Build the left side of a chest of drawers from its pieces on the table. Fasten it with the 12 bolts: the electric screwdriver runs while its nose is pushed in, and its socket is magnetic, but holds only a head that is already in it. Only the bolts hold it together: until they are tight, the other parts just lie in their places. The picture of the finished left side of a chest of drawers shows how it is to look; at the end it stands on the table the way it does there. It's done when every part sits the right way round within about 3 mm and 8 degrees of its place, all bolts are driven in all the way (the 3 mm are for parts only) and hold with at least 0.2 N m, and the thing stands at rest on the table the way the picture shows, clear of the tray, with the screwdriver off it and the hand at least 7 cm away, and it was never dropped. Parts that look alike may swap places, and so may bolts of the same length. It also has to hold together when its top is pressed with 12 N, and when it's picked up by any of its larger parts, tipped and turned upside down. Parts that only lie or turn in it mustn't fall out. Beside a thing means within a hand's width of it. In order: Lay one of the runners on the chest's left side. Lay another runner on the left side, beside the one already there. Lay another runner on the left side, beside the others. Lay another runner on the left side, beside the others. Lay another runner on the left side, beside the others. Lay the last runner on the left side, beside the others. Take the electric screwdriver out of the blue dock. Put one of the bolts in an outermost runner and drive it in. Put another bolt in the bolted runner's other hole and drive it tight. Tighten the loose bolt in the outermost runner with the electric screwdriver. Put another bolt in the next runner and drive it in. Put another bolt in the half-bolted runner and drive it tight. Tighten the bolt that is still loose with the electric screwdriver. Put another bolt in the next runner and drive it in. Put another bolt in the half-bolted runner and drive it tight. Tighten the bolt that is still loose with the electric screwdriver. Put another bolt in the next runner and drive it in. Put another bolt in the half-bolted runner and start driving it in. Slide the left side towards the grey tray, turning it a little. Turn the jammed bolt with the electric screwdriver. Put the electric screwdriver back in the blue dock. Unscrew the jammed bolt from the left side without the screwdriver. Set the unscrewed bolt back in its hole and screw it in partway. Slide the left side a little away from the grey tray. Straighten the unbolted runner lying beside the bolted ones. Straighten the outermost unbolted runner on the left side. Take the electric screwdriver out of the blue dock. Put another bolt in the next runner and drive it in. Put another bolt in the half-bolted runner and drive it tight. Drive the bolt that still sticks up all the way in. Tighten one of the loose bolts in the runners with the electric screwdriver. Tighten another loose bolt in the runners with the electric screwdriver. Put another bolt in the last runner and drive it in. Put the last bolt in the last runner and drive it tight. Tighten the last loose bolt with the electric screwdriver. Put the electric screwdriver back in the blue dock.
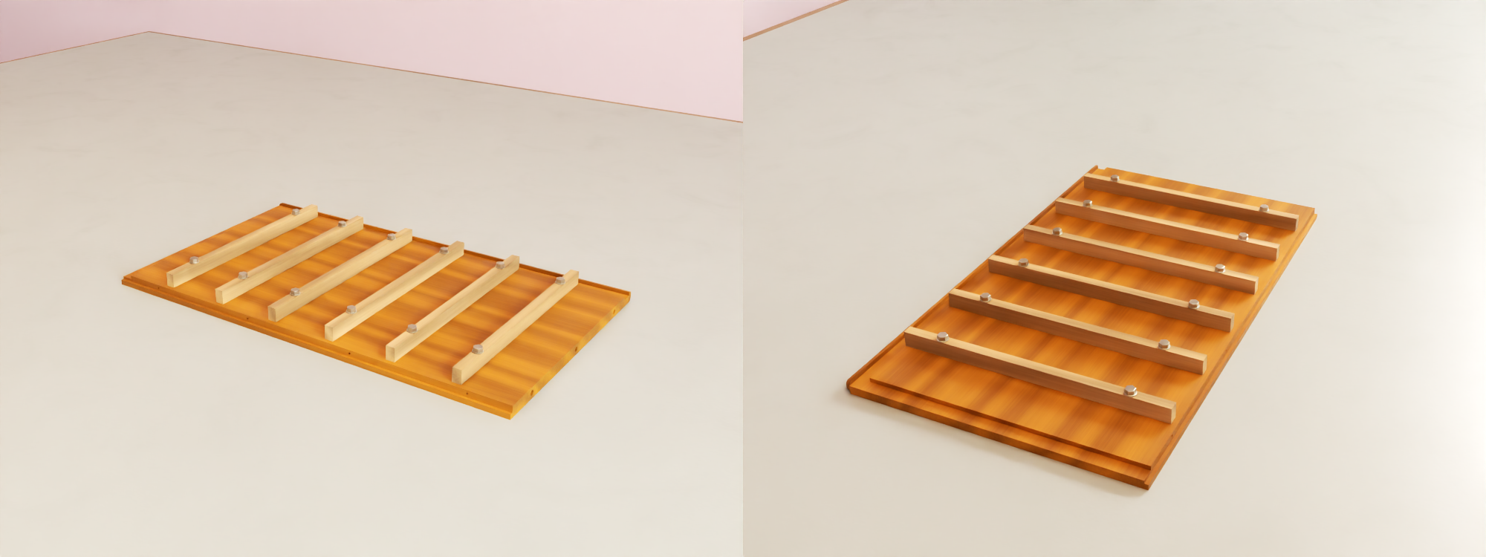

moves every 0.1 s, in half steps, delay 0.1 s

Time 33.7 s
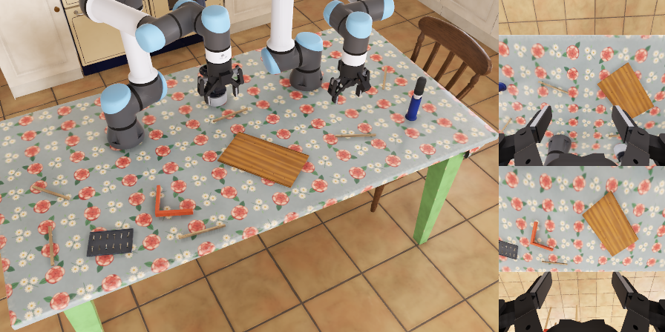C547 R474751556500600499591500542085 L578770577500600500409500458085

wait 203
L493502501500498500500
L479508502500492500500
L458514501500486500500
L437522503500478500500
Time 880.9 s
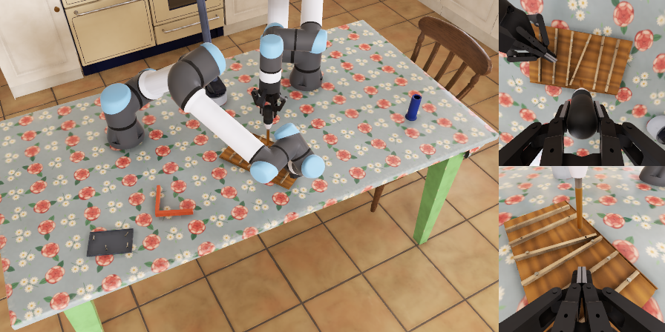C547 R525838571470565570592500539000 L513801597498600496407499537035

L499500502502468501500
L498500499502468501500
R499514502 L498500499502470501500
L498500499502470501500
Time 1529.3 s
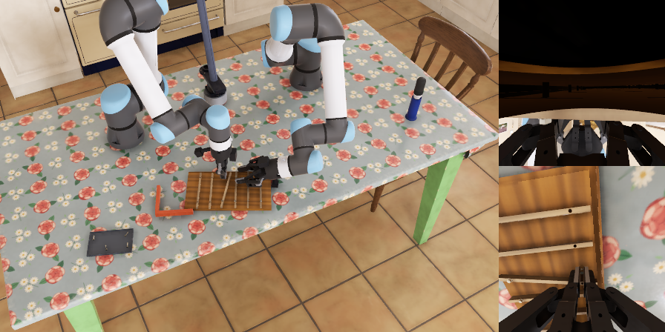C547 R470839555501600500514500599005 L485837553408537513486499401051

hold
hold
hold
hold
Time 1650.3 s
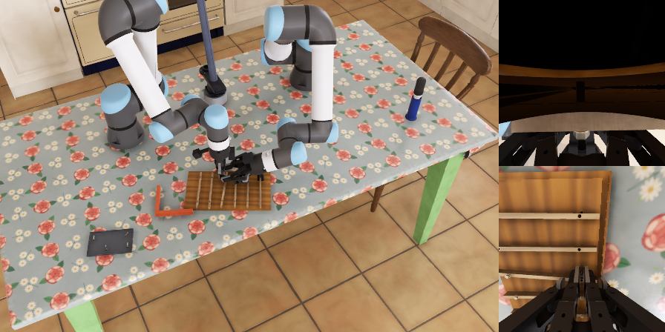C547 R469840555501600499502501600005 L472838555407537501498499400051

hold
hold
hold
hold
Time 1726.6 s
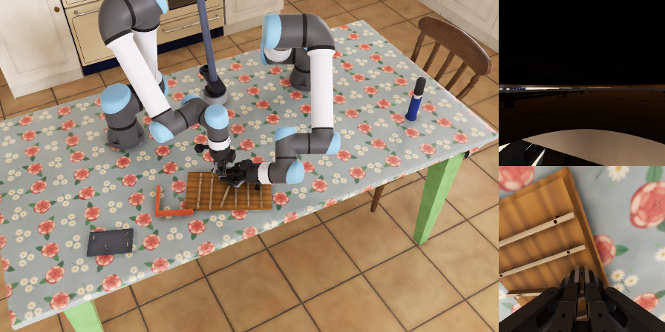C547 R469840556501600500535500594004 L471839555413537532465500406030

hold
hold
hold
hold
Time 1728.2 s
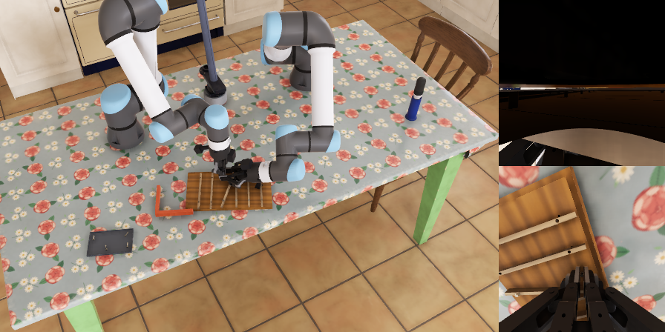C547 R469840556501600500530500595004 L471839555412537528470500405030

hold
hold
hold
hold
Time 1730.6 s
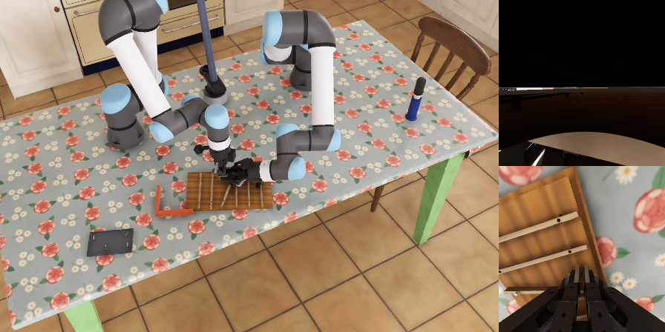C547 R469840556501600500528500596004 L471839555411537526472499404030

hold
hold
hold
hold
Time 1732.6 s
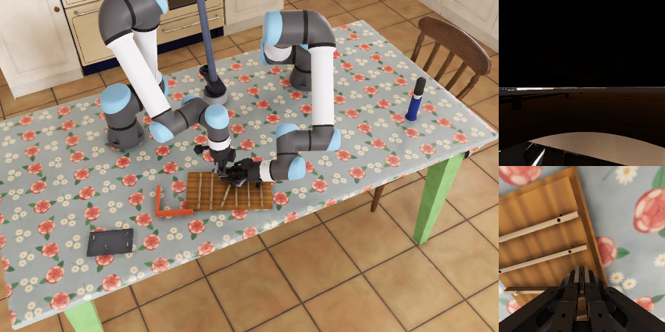C547 R469840556501600500528500596004 L471839555411537526472499404030

hold
hold
hold
hold
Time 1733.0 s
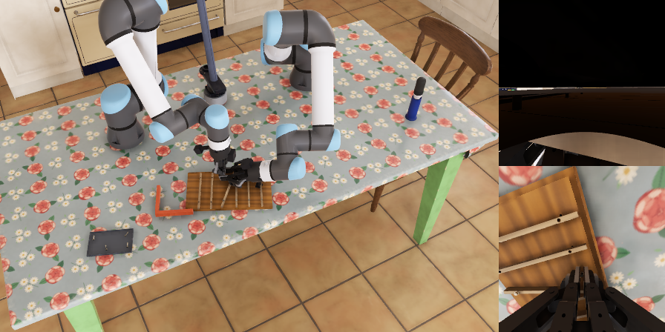C547 R469840556501600500528500596004 L471839555411537526472499404030

hold
hold
hold
hold
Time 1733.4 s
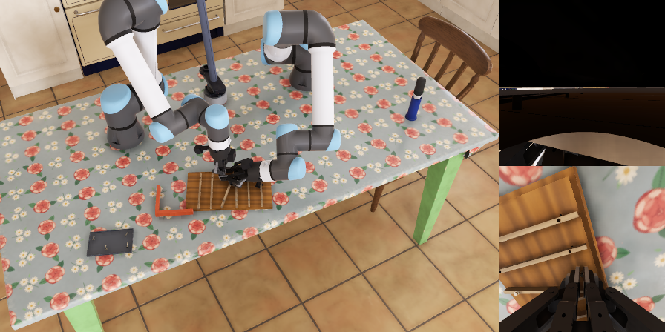C547 R469840556501600500528500596004 L471839555411537526472499404030

hold
hold
hold
hold
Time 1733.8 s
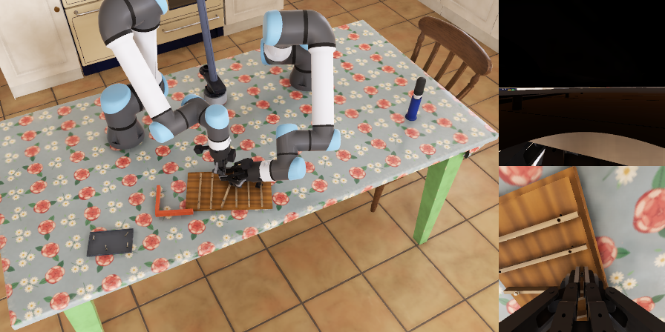C547 R469840556501600500528500596004 L471839555411537526472499404030

hold
hold
hold
hold
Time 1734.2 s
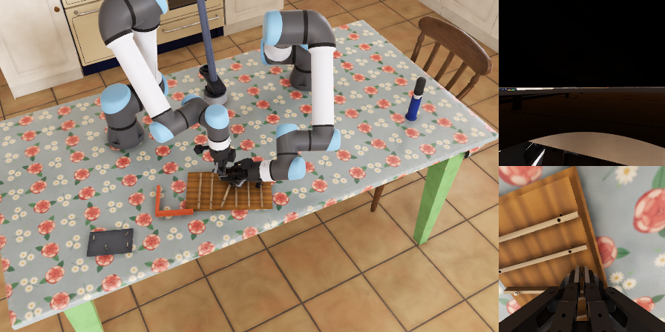C547 R469840556501600500528500596004 L471839555411537526472499404030

hold
hold
hold
hold
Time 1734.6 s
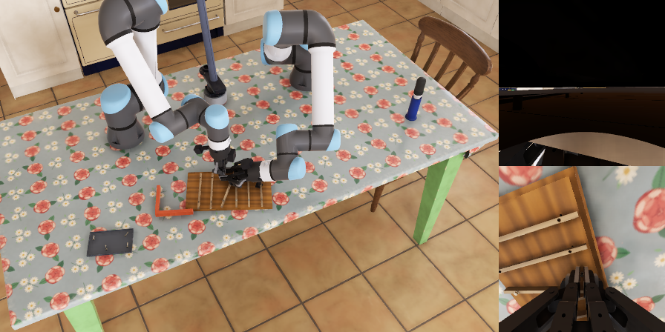C547 R469840556501600500528500596004 L471839555411537526472499404030

hold
hold
hold
hold
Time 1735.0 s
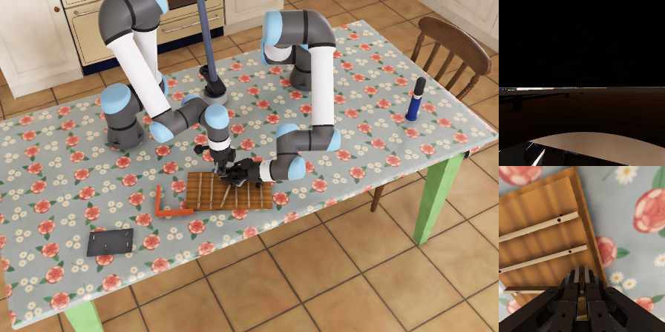C547 R469840556501600500528500596004 L471839555411537526472499404030

hold
hold
hold
hold
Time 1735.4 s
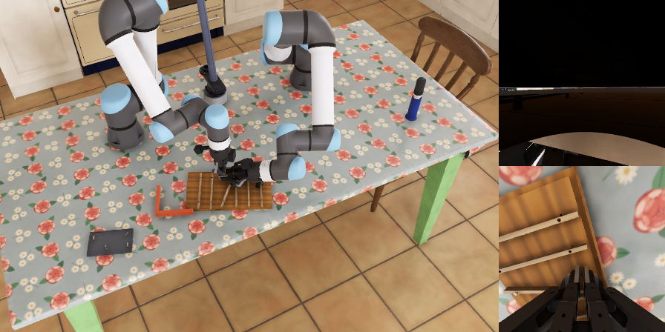C547 R469840556501600500528500596004 L471839555411537526472499404030

hold
hold
hold
R499508497500498500500 L499500502500498500500
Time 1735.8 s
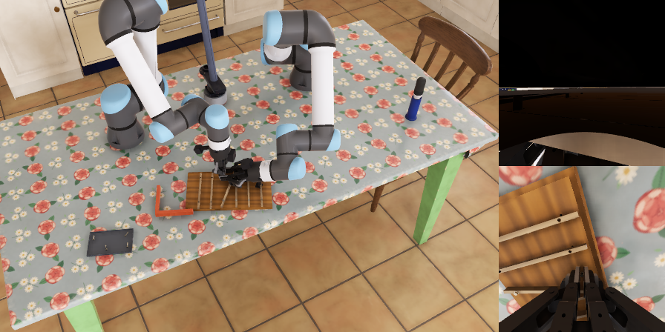C547 R469840556501600500528500596004 L471839555411537526472499404030

R499508497500494500500 L499500502500494500500
R499508497500492500500 L499500502500492500500
R499508497500494500500 L499500502500494500500
R499508497500494500500 L499500502500494500500
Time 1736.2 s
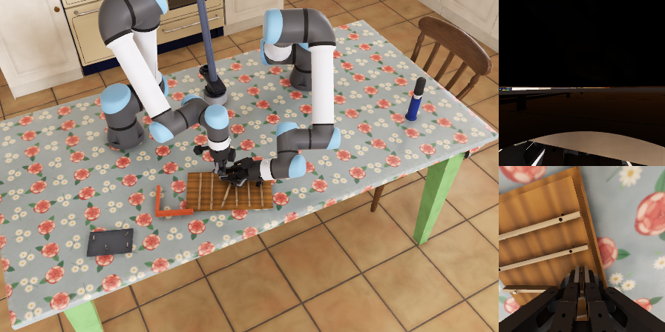C547 R469840556501600500524500597004 L471839555410537522476500403030

R499508497500492500500 L499500502500492500500
R501508498499492502500 L499500502500492500500
R501508498499492502500 L499500502499492502500
R499508497500492500500 L499500502500492500500
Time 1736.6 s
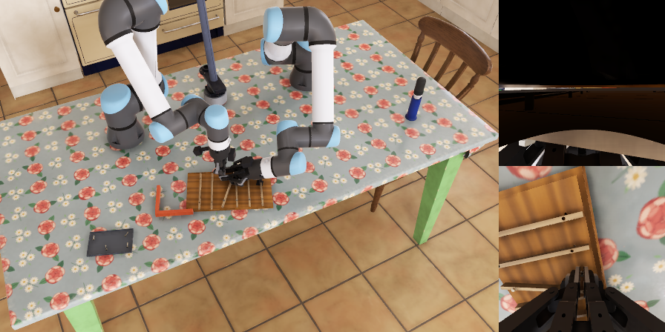C547 R469840556501600500519500598004 L471839555409537517482499402030

R499508497500494500500 L499500502500494500500
R499508497499496502500 L499500502499496502500
hold
hold
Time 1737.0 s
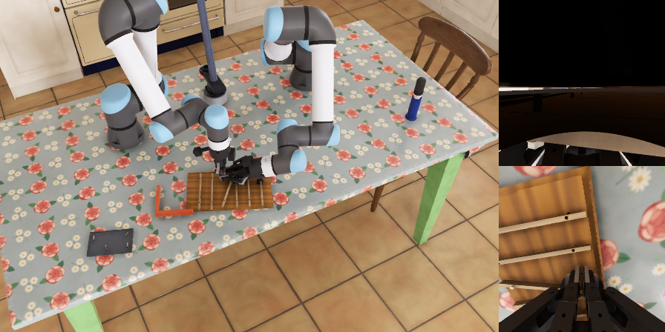C547 R469840555501600499515500599004 L471839555408537513486499401030

hold
hold
hold
hold
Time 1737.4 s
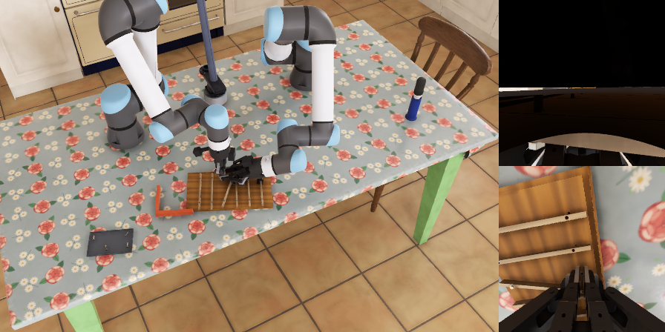C547 R469840555501600499515500599004 L471839555408537513486499401030

hold
hold
hold
hold
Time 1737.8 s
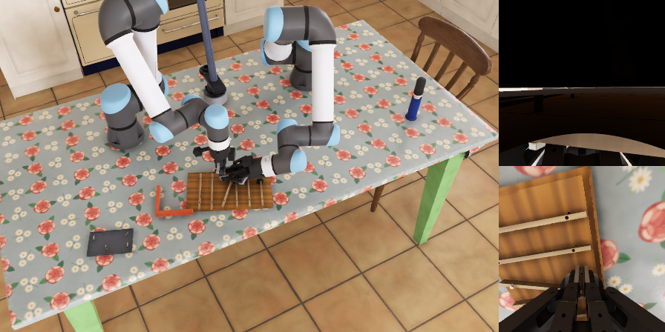C547 R469840555501600499515500599004 L471839555408537513486499401030

hold
hold
hold
hold
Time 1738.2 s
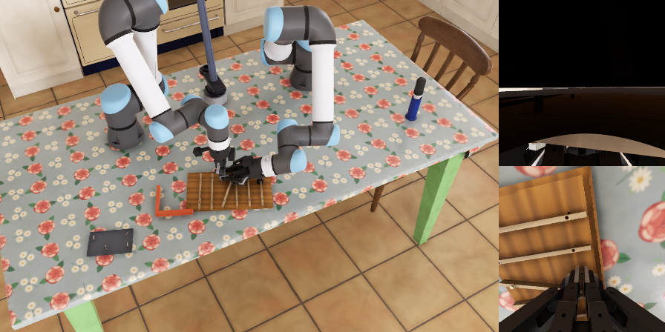C547 R469840555501600499515500599004 L471839555408537513486499401030

hold
hold
hold
hold
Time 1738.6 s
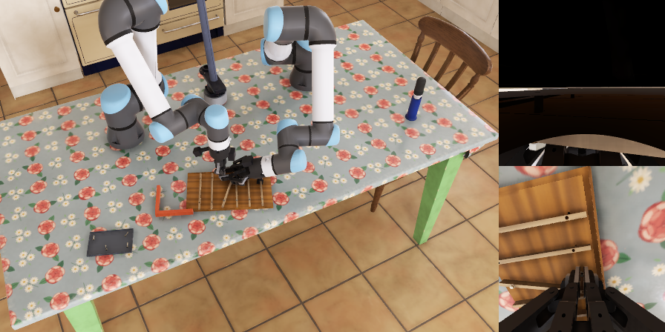C547 R469840555501600499515500599004 L471839555408537513486499401030

hold
hold
hold
hold
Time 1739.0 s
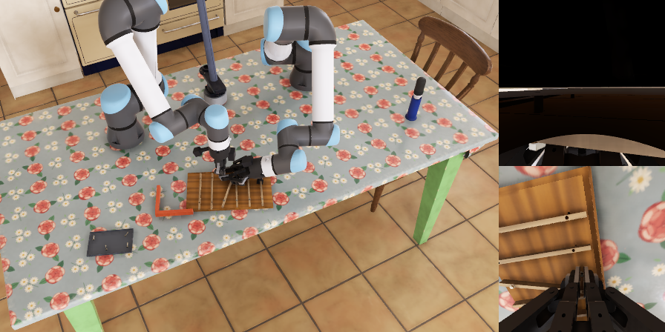C547 R469840555501600499515500599004 L471839555408537513486499401030

hold
hold
hold
hold
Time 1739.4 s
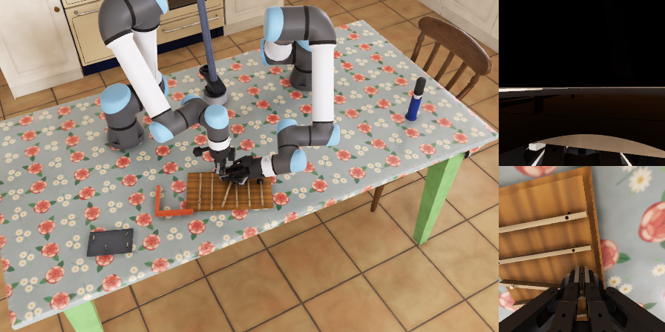C547 R469840555501600499515500599004 L471839555408537513486499401030

hold
hold
hold
hold
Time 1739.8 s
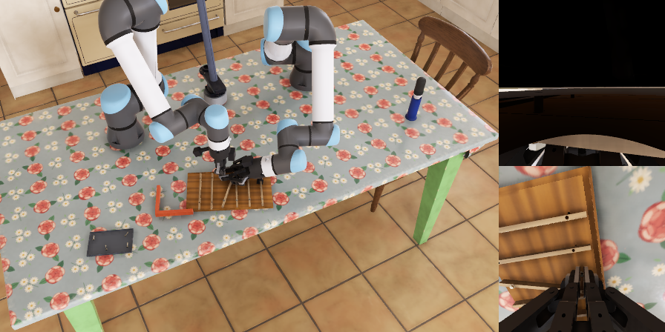C547 R469840555501600499515500599004 L471839555408537513486499401030

hold
hold
hold
hold
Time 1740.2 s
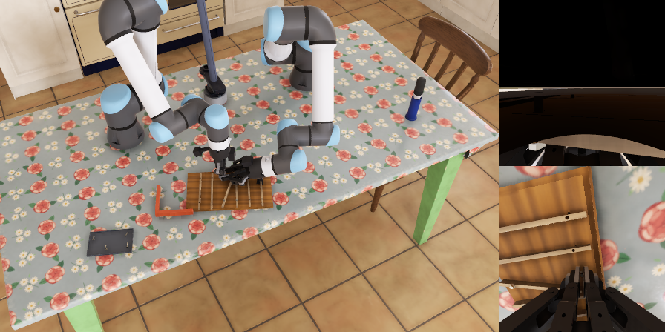C547 R469840555501600499515500599004 L471839555408537513486499401030

hold
hold
L499500502500500500500
R501508498500496500500 L499500502500496500500
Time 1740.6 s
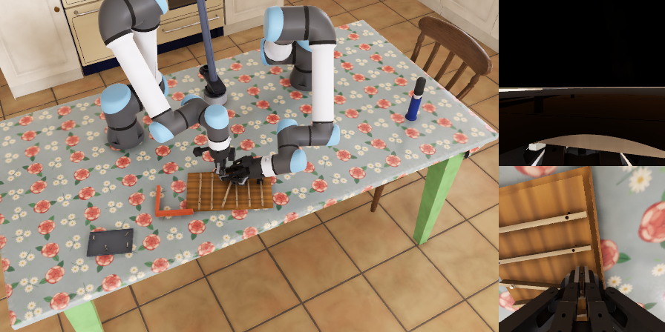C547 R469840555501600499515500599004 L471839555408537513486499401030

R501508498500494500500 L499500502500494500500
R501508498500492500500 L499500502500492500500
R501508498500492500500 L499500502500492500500
R501510498500492500500 L499500502500494500500
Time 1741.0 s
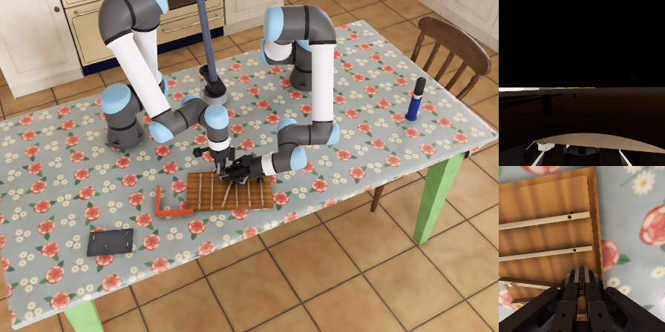C547 R469840555501600500510500600004 L471839555407537508491499400030

R501510498500492500500 L499500502500494500500
R501508498500492500500 L499500502500492500500
R501508498499492502500 L499500502500492500500
R501508498500492500500 L499500502500494500500
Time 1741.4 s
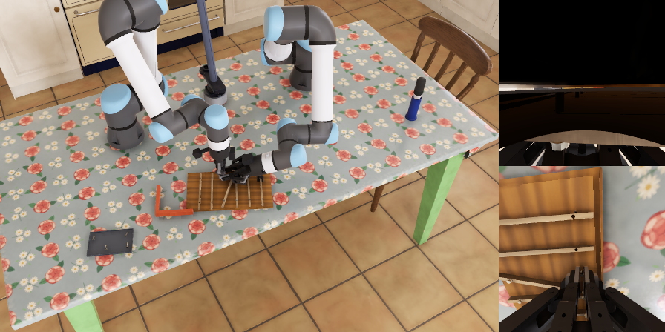C547 R469840555501600500504500600004 L471839555407537503496499400030

R501508498500494500500 L499500502500494500500
hold
hold
hold
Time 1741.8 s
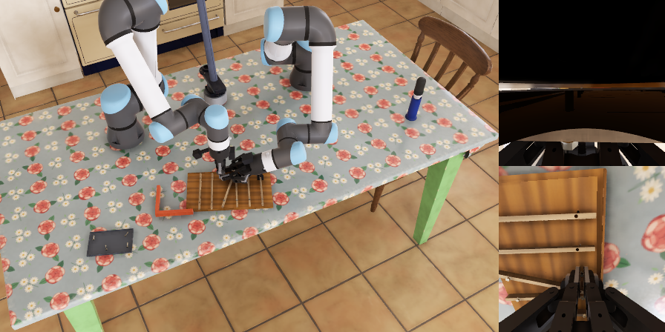C547 R469840555501600500501500600004 L471839555407538500500499400030

hold
hold
hold
hold
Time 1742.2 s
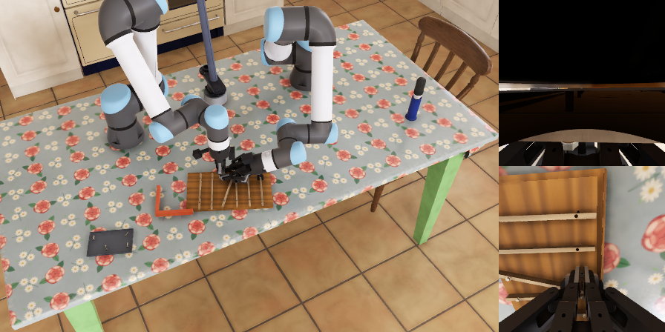C547 R469840555501600500501500600004 L471839555407538500500499400030

hold
hold
hold
hold
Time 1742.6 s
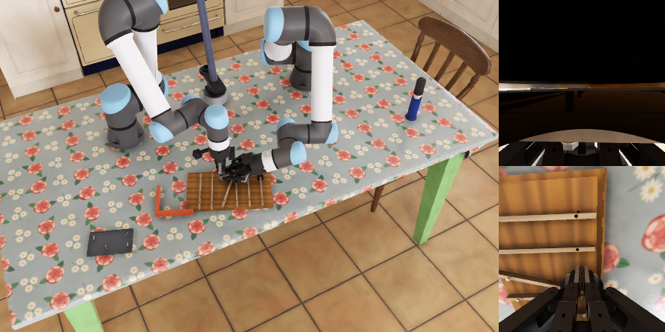C547 R469840555501600500501500600004 L471839555407538500500499400030

hold
hold
hold
hold
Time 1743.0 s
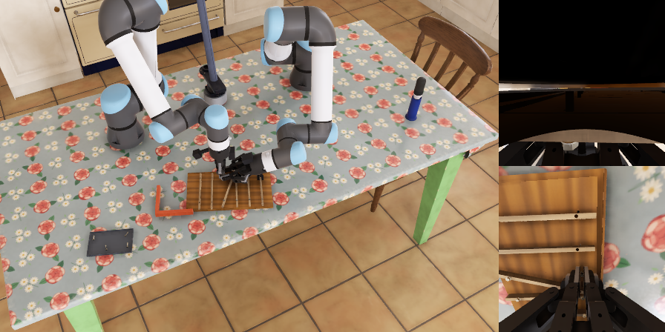C547 R469840555501600500501500600004 L471839555407537500500499400030

hold
hold
hold
hold
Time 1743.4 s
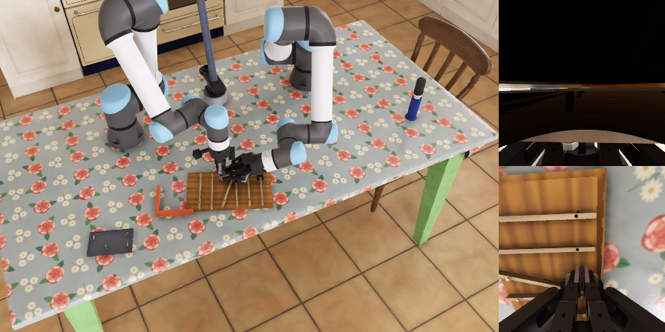C547 R469840555501600500501500600004 L471839555407537500500499400030

hold
hold
hold
hold
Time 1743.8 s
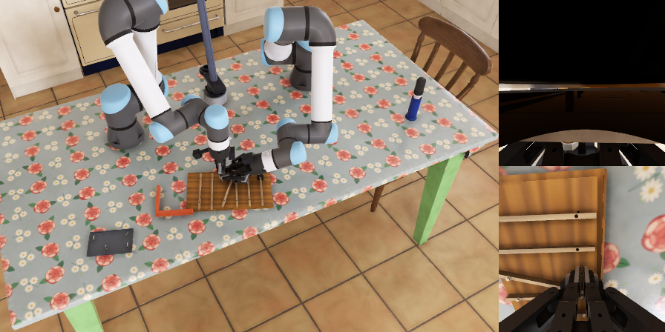C547 R469840555501600500501500600004 L471839555407537500500499400030

hold
hold
hold
hold
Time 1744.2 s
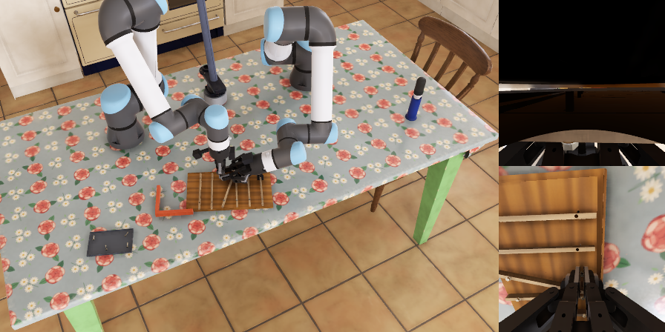C547 R469840555501600500501500600004 L471839555407537500500499400030

hold
hold
hold
hold
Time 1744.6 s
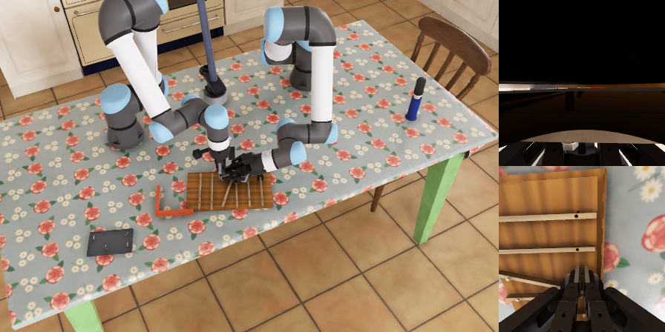C547 R469840555501600500501500600004 L471839555407537500500499400030

hold
hold
hold
hold
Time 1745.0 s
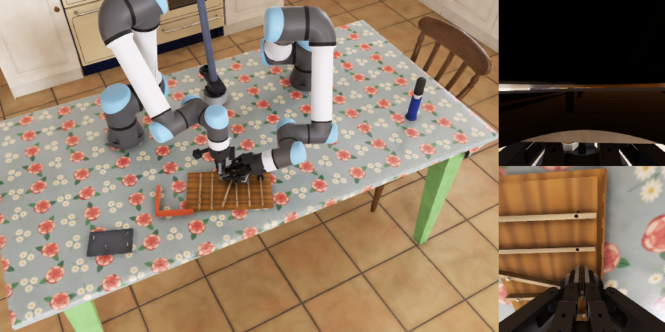C547 R469840555501600500501500600004 L471839555407537500500499400030

hold
hold
hold
hold
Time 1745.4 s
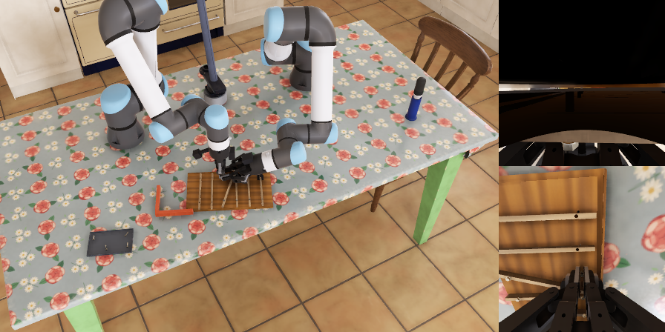C547 R469840555501600500501500600004 L471839555407537500500499400030

hold
hold
hold
hold
